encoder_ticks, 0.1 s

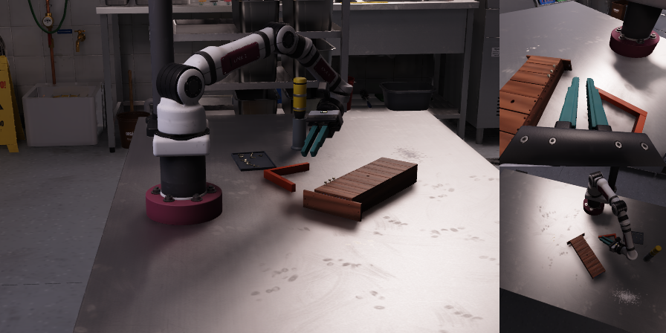R joints -40 72 60 -78 143 -66, 300 142 91, -43 -80 -42, -85 52 -13, 12. Camera 50 -1636 621, 6 95 -30, 100 -6 -1
1594,2864,2725,1164,3679,1294,12

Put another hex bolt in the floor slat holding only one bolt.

1572,2785,2786,1375,3521,1518,12
